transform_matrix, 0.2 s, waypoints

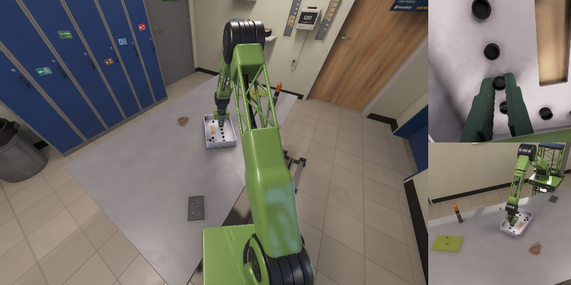R 893 75 11, -1 -1 -100, -9 100 -1, 15. Base. Head -4 46. Camera 20 189 745, 69 -5 -72, -7 -100 0
matrix: -0.996 -0.088 -0.012 0.893 -0.087 0.996 -0.006 0.075 0.013 -0.005 -1.000 0.011; gripper: 0.015
base: 0.000 0.000 0.000
head: -0.069 0.803

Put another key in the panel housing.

matrix: -0.996 -0.087 -0.012 0.894 -0.087 0.996 -0.007 0.075 0.012 -0.006 -1.000 0.011; gripper: 0.022
base: -0.001 0.000 0.001
